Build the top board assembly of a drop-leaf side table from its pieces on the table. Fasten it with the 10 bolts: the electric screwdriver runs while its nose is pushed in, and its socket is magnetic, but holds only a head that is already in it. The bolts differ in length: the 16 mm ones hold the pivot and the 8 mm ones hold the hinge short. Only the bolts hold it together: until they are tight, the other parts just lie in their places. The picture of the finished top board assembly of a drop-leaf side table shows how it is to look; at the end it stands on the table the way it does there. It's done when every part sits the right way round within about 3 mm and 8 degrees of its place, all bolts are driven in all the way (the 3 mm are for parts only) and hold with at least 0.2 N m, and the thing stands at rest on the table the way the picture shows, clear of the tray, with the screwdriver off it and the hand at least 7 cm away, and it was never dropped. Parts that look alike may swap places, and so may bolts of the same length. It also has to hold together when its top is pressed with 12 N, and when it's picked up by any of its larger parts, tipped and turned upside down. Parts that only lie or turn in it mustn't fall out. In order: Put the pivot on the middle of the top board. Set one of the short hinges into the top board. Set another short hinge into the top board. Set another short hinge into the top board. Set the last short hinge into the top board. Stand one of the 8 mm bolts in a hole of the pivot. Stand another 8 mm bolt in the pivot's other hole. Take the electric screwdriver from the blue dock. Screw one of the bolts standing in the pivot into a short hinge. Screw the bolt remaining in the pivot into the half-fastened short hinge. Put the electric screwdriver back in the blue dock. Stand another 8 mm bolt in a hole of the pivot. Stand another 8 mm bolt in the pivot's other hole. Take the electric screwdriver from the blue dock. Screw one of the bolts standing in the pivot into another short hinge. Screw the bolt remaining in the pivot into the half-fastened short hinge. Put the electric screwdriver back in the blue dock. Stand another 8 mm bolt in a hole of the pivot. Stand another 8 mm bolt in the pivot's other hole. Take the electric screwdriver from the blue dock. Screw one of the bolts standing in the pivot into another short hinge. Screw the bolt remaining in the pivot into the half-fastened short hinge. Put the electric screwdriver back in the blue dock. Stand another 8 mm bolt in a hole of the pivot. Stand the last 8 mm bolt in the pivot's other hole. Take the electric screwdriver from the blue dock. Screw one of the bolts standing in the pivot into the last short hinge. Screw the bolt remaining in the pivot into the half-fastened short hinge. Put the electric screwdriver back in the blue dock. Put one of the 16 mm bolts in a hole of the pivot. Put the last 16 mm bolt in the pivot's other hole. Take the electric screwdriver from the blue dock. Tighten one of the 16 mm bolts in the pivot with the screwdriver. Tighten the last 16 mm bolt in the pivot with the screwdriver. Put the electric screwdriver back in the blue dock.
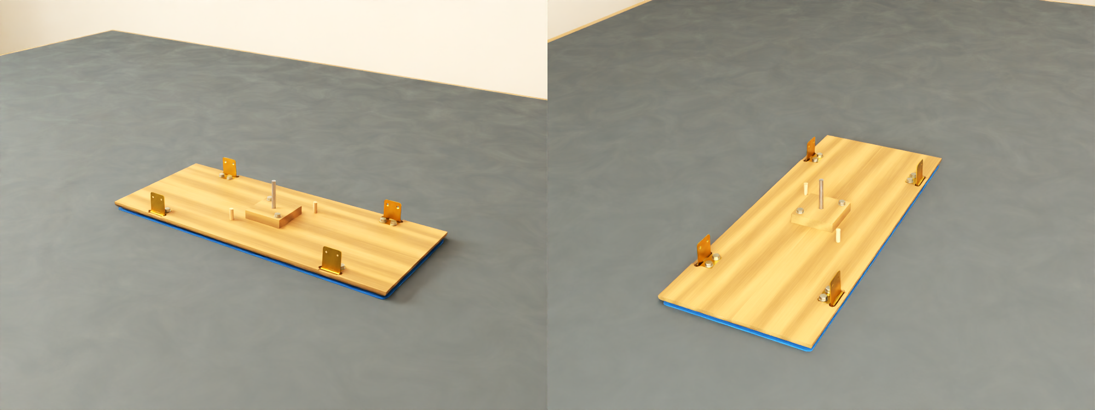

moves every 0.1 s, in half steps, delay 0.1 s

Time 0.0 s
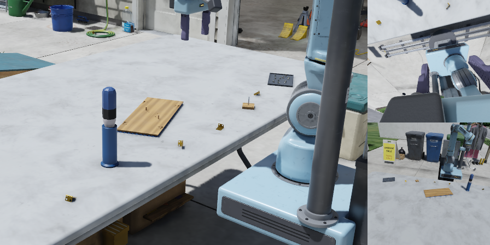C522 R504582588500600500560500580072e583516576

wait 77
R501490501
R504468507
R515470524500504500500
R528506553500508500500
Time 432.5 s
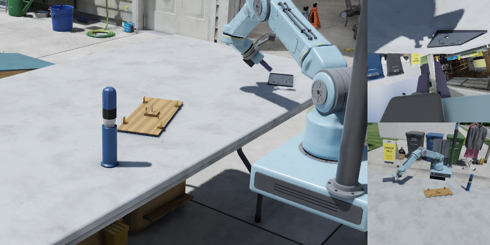C522 R588653774574564520474500597011e571578697

R534532531504470493500
R524544519504474493500
R510542507504482496500
R503532503501490499500
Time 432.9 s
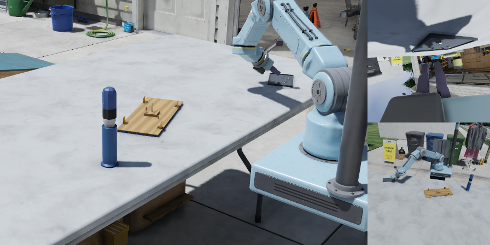C522 R596661781571558540451500587011e573580698

R501518501
hold
R500500500
hold
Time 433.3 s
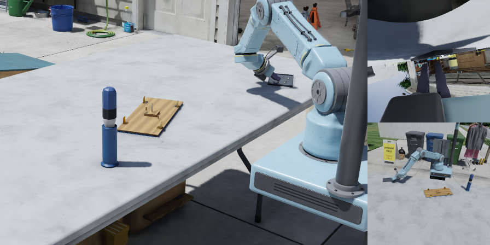C522 R597664781570558542448500586011e573582699

hold
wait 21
R504504504500492500500
R510506510500484500500
R511506512500484500500
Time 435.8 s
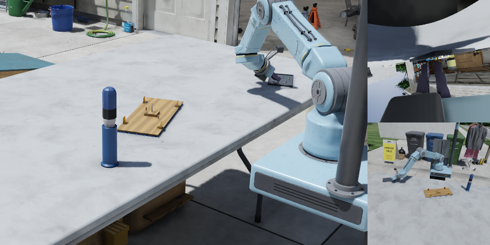C522 R597665782568558545445500584011e573581699

R508508509500488500500
hold
hold
hold
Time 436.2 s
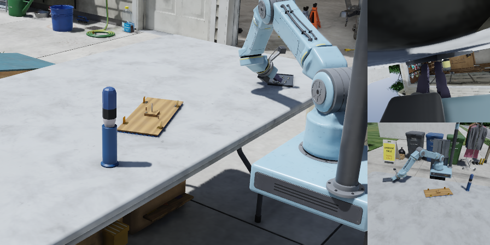C522 R598666783565558550439500580011e574581699

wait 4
R501502499
R501506499
R501510499
R501512499
R503510497
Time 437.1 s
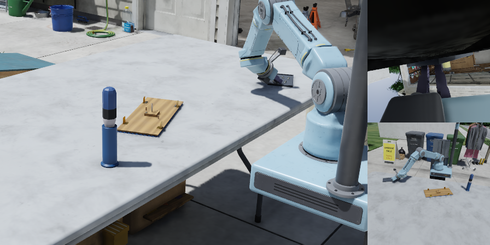C522 R599667783565558550439500579011e574581699

R500500500
hold
hold
hold
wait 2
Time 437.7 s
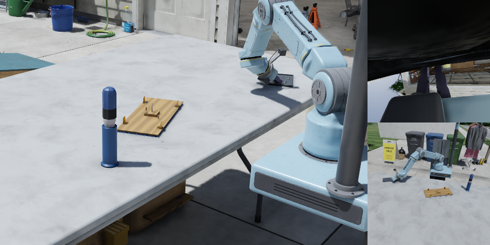C522 R599668783565558550439500580011e574582699

hold
hold
R500500500500500500489
hold
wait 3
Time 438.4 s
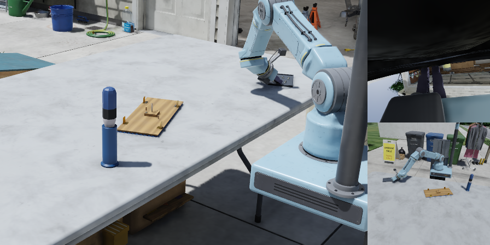C522 R599668783565558550439500580006e574582699

hold
hold
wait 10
R500498500
R500478500
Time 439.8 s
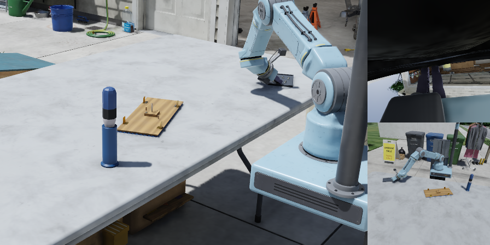C522 R599668783565558550439500580006e574582699

R499452496499502501500
R489434486497504506500
R475432474493506510500
R453446459490508512500
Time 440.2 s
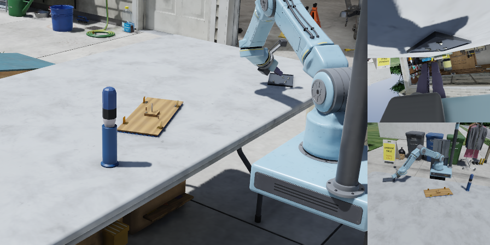C522 R597657781564560547441500581006e575575697

R438470446488510514500
R428488441488512514500
R425496438488512517500
R424502440487512518500e492480483
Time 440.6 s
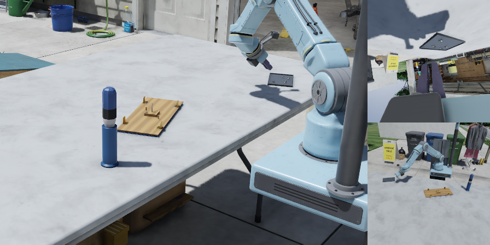C522 R584650769560570538447500585006e574564690

R423504438487514518500
R424504440487514521500
R423502438488514522500
R428498441488516522500
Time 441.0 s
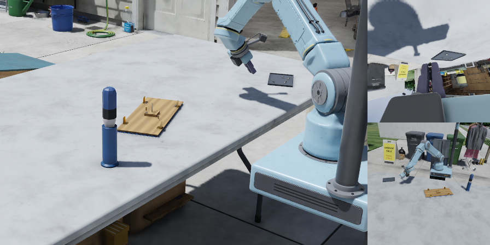C522 R565651754551583523456501590006e571559685

R428498444488516522500
R429498443487514524500
R431498444488514525500e509488495
R430498440488516525500
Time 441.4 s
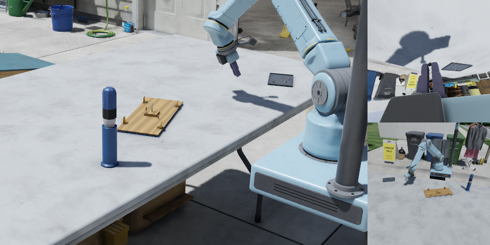C522 R550650741537592511466503594006e571556683

R430500437488516525500
R427500437491514525500
R428498439492514527500
R425498438492514527500
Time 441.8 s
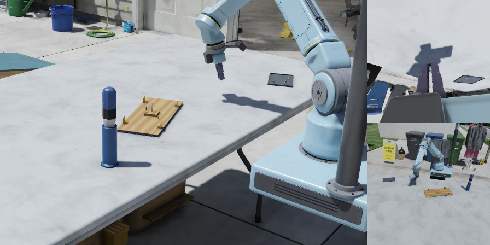C522 R536650729522598501475505597006e571554681

R427500443492514527500
R424502443492514527500
R424500443494514525500
R425500444495514524500
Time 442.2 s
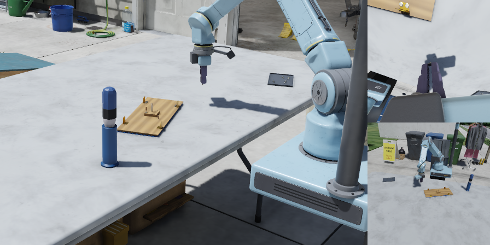C522 R520650716503600494484506598006e571551679

R427502443495512524500e497498497
R429502443497512523500
R432500440498512521500
R431500439498510521500
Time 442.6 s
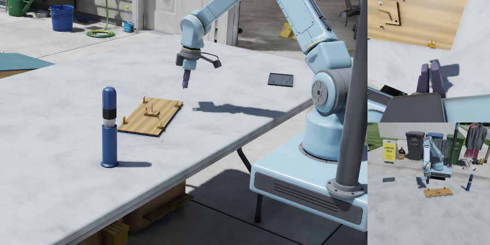C522 R504650703485598492492507599006e570551678

R431504441498508518500
R438512449498508516500
R443516452500506514500
R460526466500504511500
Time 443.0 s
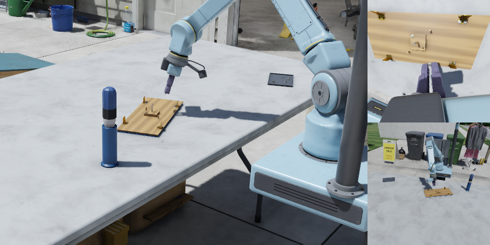C522 R488652689470595492498508600006e563551674

R476538484500504508500
R490538495
R497530500500502503500
R500518503
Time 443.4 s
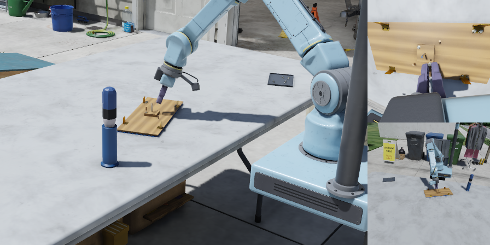C522 R485659687466594492499508600006e560554675

hold
R500500500
hold
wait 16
R500504500
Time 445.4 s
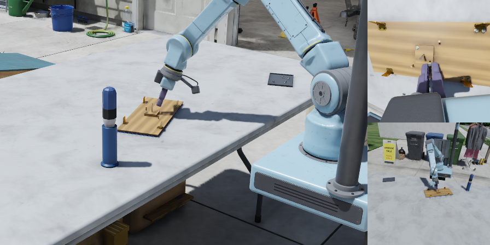C522 R485661687466594492500508600006e559556676

R500506500
R501508499
R500508497
R500508497
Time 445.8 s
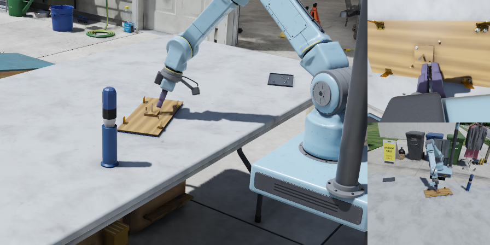C522 R485662687466594492500508600006e558557676

R500508500
R500508500
R500508497
R500508497
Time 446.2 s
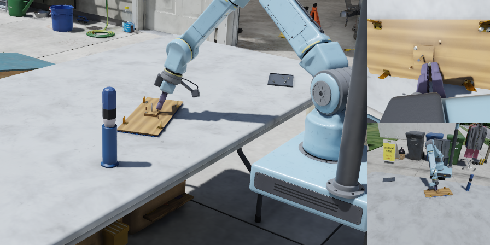C522 R485664687466594492500508600006e558557677

R501508499
R500508500
R500506500
R500500500
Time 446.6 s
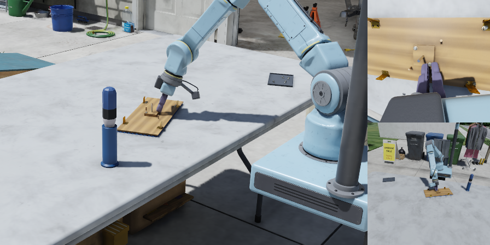C522 R485665686466594492500508600006e557558677

hold
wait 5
R500500500500500500514
R500500500500500500505
hold
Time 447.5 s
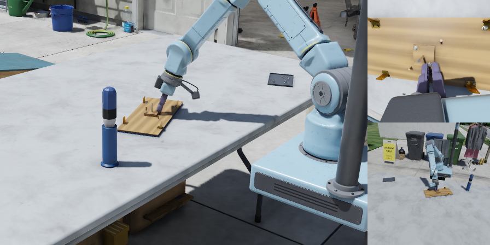C522 R485665686466594492500508600013e557558677

hold
R500500497
R500496497
R499490499
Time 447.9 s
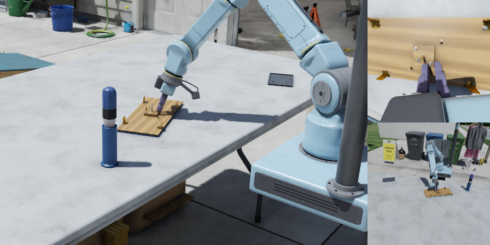C522 R485665686466594492500508600011e557558676

R500484500
R500480500
R500476500
R499476501
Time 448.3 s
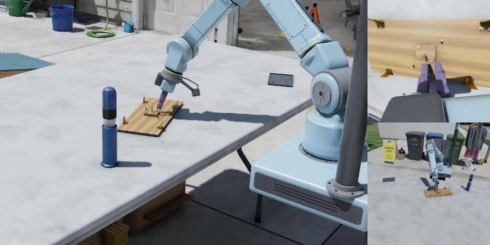C522 R485661686466594492500508600011e559555675

R500482503
hold
R500500500
hold
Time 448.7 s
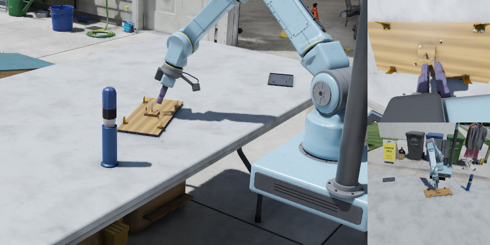C522 R485658686466594492500508600011e560554675

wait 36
R500496500
R499476496
R498454486
R490450457502496496500
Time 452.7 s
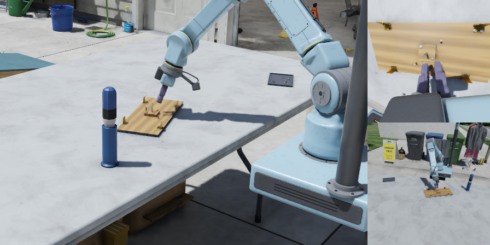C522 R485655685466594492500508600011e561551673

R481458427500494492500
R476462410500494489500
R478460410502492487500
R477460414502490487500
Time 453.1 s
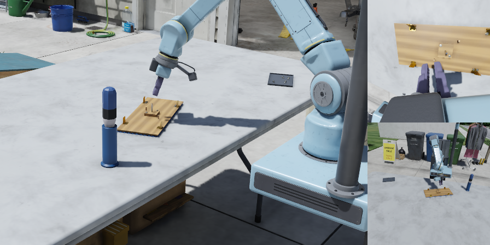C522 R482645670472596492496507600011e556543660

R473458413502490487500
R476454413503490486500
R477452414505490485500
R476452416505488485500
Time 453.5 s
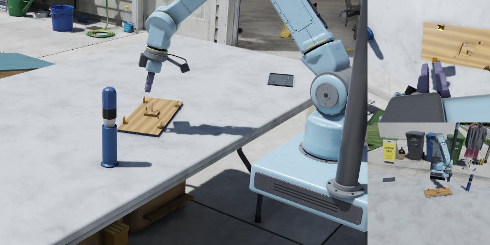C522 R477637653481598492490506599011e553539649

R475458419505488485539
R477462420505488485500
R477462420505490485500
R477460420505490485500
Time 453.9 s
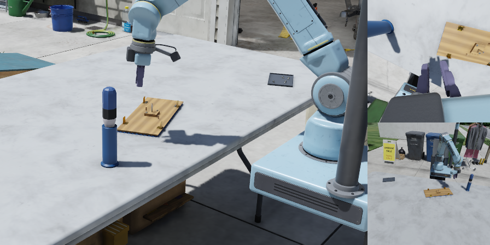C522 R472626633494600495481503598036e546538635

R477456420505488485500
R480456417506488486500
R480456412506490486500
R480458412505490487500
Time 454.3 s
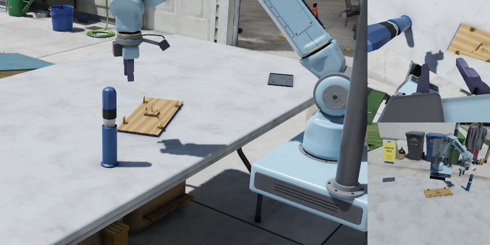C522 R467617615506600500474501597050e540540624

R478462419505490490500
R481468430503492492500
R483472436503494492500
R486488450503496494500
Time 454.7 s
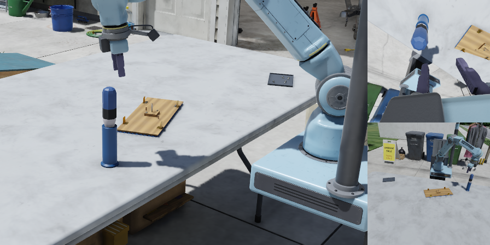C522 R464609600512599503468501595050e535543616

R488504461503498497500
R492518480500498497500
R496524493
R497516500
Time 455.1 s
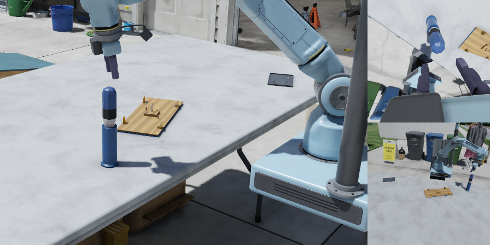C522 R461609591515599506466500594050e531547610

hold
hold
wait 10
R497508503
R491526508
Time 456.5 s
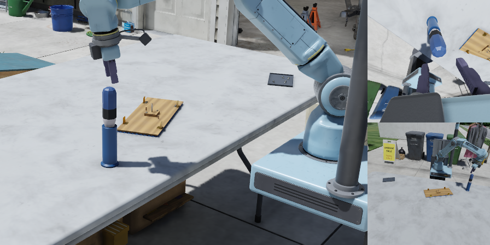C522 R461611591515599505466500594050e530548611

R490544510
R493558504500502500500
R500558500e487516512
R503550503
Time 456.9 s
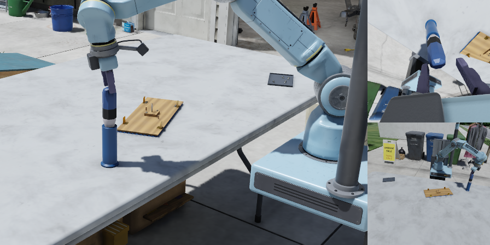C522 R459622592516599505467500594050e527552612

R501540504
R500532500
R501524499
hold
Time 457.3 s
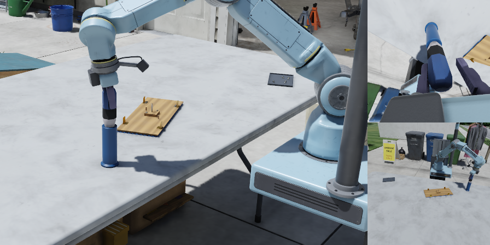C522 R459629593516599505467500594050e525553613

R500500500
hold
hold
hold
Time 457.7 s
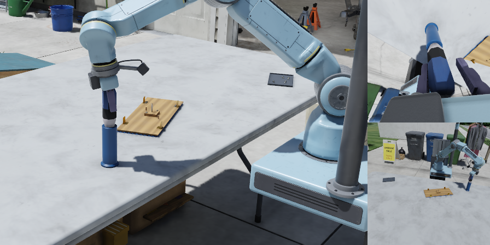C522 R460630593516599505467500594050e525554614

hold
R500500500500500500460
R500500500500500500460
R500500500500500500460
R500500500500500500466
hold
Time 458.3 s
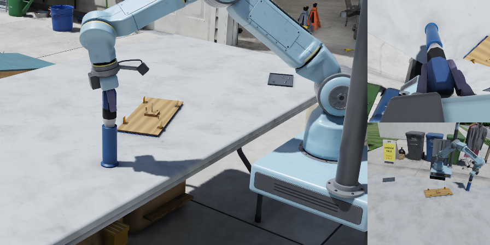C522 R459630593516599505467500594033e525554614

hold
hold
hold
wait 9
R500488497
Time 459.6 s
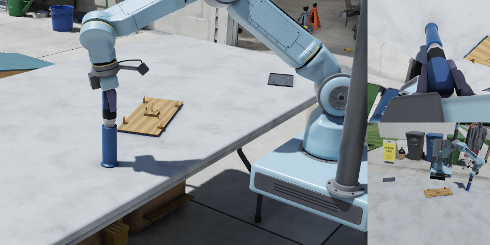C522 R459630593516599505467500594033e525554614

R500464497
R500436497
R500410497
R500398497
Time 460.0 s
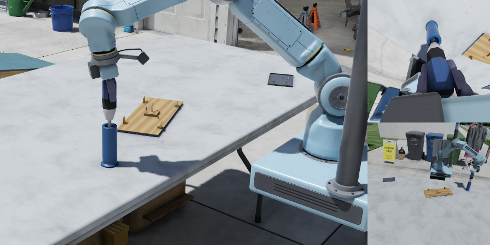C522 R460621592516599505467501594033e527551613

R500396497
R503412511501494501500
R509438538500488500500
R516468567500482500500
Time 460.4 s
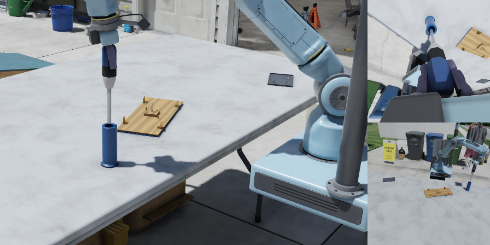C522 R460601593515599506464500593033e531547610

R520494585500478500500
R524508590500474500500
R524514593500472500500
R526514591501470501500
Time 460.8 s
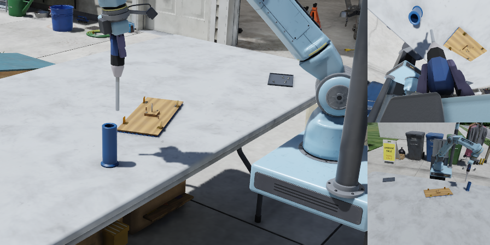C522 R465601615514599508446501584033e538541621

R524516590501470501500
R523516588500470500500e526492547
R520518588501468499500
R520518588501468501500
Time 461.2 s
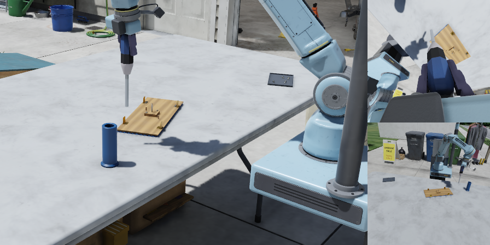C522 R469604632512599511430500571033e543539629

R520518588501468501500
R523518594500468500500
R520518594500470500500
R519520587500472500500
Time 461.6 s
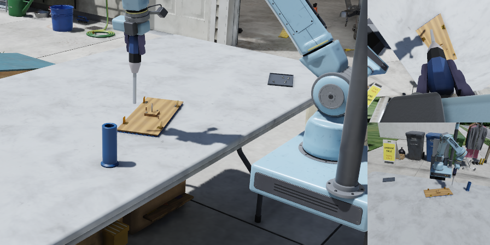C522 R474609652509599514415500552033e547538638

R517522583500474500500
R518522580501476501500
R519518573501480501500
R517514561500486500500
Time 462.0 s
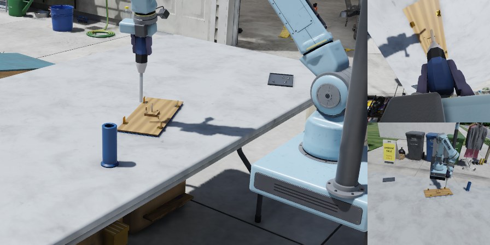C522 R478614672506599516406500533033e551540648

R514512558500488500500
R511514547500490500500
R508518529
R504516513501498501500
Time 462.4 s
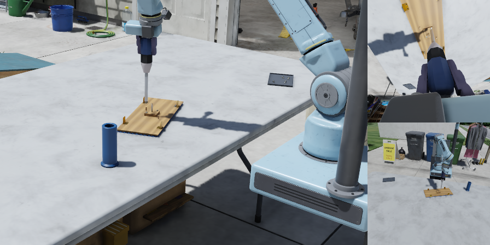C522 R480618681505599516404501526033e552542653

R501508504
hold
hold
hold
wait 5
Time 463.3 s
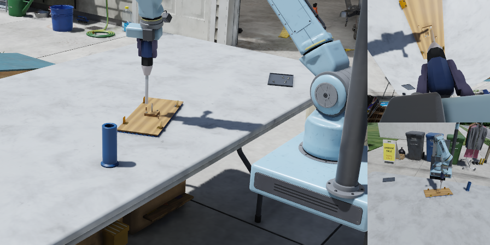C522 R480619682504599516403500526033e552542654

hold
R500500500
R500506500
R500512500
R500512500
R501512499
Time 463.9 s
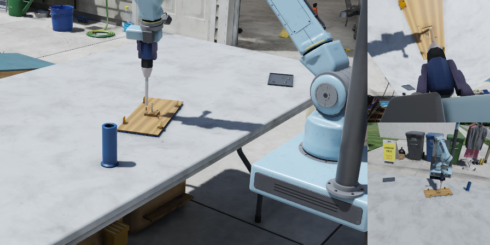C522 R480621682504599516403500526033e552543654

R501512499
R500512500
R500510500
R500510500
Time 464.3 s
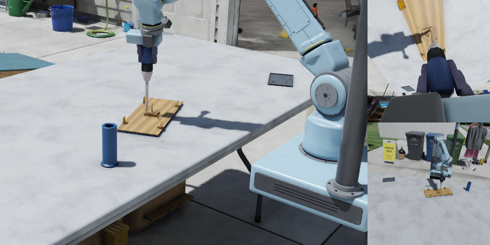C522 R480624682505599516403500526033e551544655

R500512500
R500512500
R501510499
R500498500
